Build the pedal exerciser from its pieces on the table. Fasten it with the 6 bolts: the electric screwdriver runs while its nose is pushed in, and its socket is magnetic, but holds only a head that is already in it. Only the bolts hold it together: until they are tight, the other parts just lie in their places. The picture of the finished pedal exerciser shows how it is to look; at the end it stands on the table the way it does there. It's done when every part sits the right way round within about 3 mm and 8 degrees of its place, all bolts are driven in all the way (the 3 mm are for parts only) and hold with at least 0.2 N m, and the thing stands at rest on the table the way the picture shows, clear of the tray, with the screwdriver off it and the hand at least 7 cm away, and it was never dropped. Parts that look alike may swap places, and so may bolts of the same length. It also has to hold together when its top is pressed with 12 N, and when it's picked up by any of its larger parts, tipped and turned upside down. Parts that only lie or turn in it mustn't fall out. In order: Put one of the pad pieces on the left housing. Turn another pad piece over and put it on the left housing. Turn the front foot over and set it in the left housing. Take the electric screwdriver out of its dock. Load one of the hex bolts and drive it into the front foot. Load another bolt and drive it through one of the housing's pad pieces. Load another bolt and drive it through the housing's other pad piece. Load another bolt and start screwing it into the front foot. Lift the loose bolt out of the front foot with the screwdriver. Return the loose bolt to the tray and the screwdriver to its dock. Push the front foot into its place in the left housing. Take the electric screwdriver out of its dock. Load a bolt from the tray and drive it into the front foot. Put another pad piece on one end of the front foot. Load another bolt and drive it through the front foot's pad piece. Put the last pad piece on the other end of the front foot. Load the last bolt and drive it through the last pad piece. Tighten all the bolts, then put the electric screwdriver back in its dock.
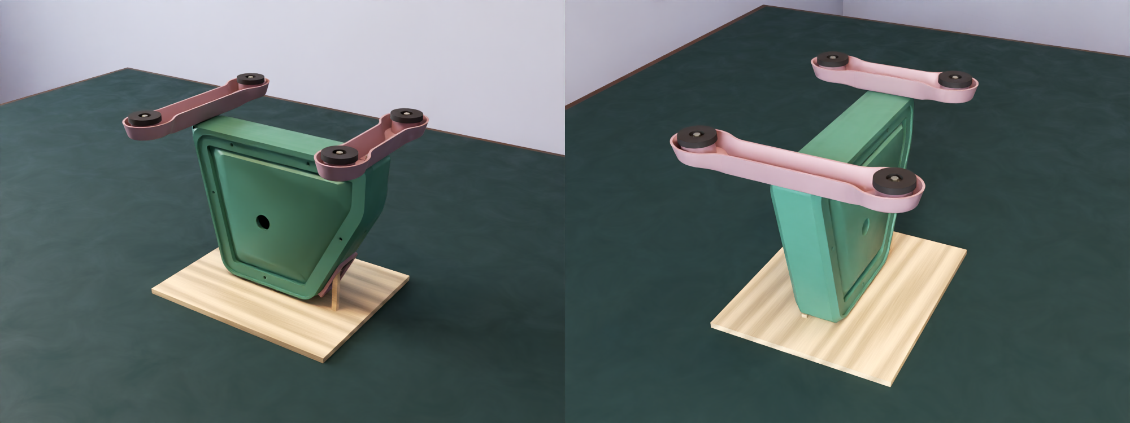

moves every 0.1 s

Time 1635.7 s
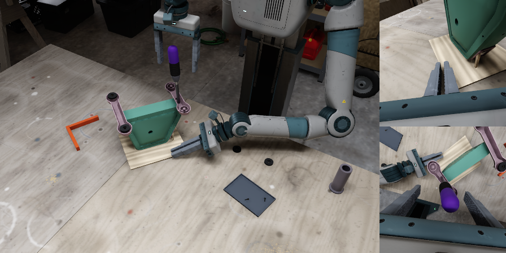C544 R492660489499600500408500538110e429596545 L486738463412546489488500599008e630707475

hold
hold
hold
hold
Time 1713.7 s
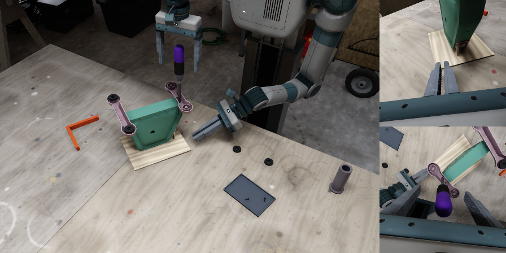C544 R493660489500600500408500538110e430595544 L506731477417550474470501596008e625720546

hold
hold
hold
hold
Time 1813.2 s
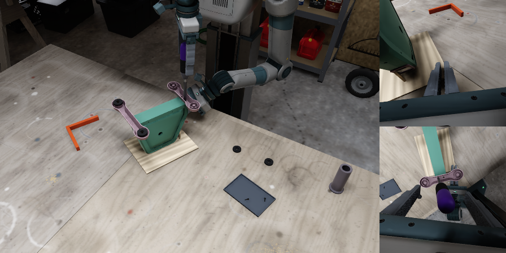C544 R498660493497600503478497598110e425586529 L480738506420555475470501596008e599718574

hold
hold
hold
hold
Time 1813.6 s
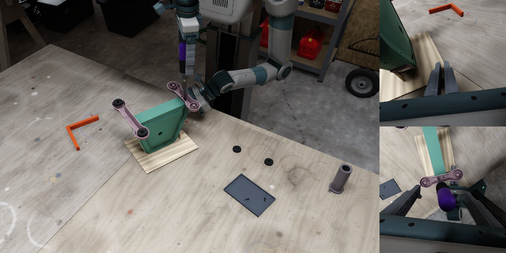C544 R498660493497600503478497598110e425586529 L480738506420555475470501596008e599718574

hold
hold
hold
hold
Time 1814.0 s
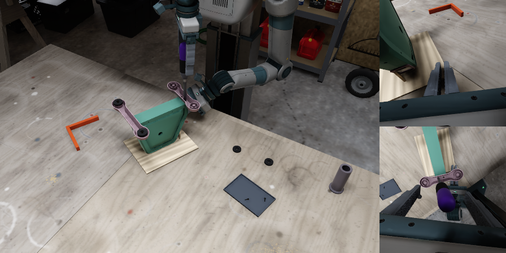C544 R498660493497600503478497598110e425586529 L480738506420555475470501596008e599718574

hold
hold
hold
hold
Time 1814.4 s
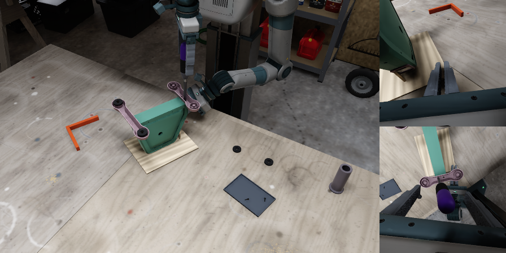C544 R498660493497600503478497598110e425586529 L480738506420555475470501596008e599718574

hold
hold
hold
hold
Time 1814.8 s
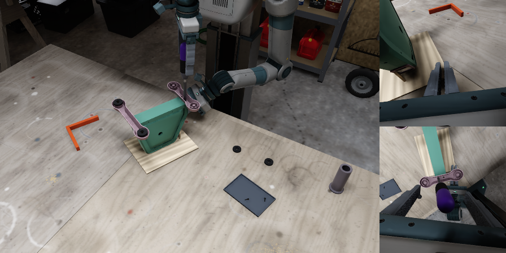C544 R498660493497600503478497598110e425586529 L480738506420555475470501596008e599718574

hold
hold
hold
hold
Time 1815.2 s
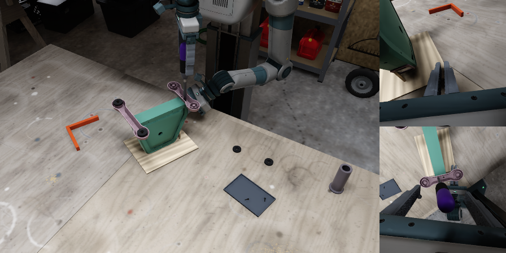C544 R498660493497600503478497598110e425586529 L480738506420555475470501596008e599718574

hold
hold
hold
hold
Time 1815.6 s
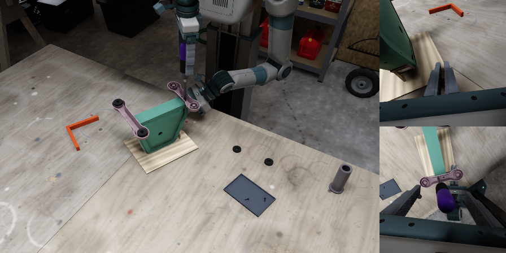C544 R498660493497600503478497598110e425586529 L480738506420555475470501596008e599718574

hold
hold
hold
hold
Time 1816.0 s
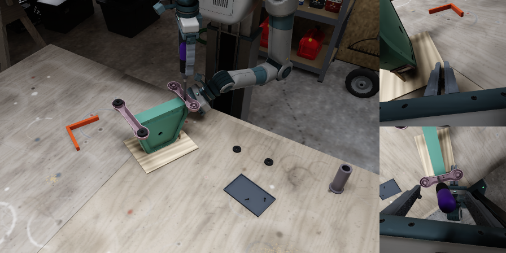C544 R498660493497600503478497598110e425586529 L480738506420555475470501596008e599718574

hold
hold
hold
hold
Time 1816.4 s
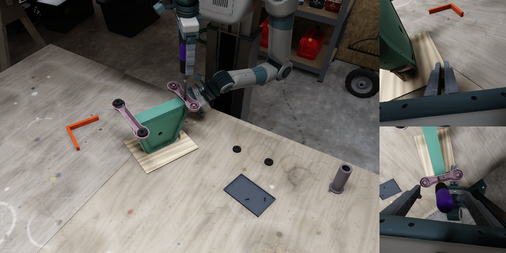C544 R498660493497600503478497598110e425586529 L480738506420555475470501596008e599718574

hold
hold
hold
hold
